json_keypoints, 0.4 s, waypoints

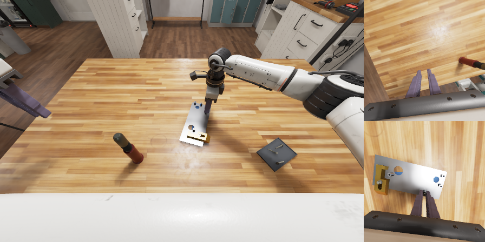R 549 -129 50, 1 -1 -100, 98 -21 1, 11. L 381 442 232, 0 0 -100, -14 -99 0, 20. Base. Head 0 55. Camera 143 0 527, 57 0 -82, 0 -100 0
{"right": {"points": [547.8, -128.3, 170.4, 534.1, -126.0, 50.2, 564.3, -132.4, 50.6]}, "left": {"points": [381.1, 441.8, 352.2, 378.0, 421.8, 232.2, 383.6, 461.7, 232.2]}, "base": [0.0, 0.0, 0.000], "head": [0.000, 0.960]}

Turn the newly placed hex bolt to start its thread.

{"right": {"points": [546.5, -128.8, 172.3, 525.5, -124.5, 52.0, 570.4, -133.9, 52.6]}, "left": {"points": [381.6, 442.2, 352.7, 378.6, 422.2, 232.7, 384.3, 462.1, 232.7]}, "base": [-0.2, 0.0, 0.000]}
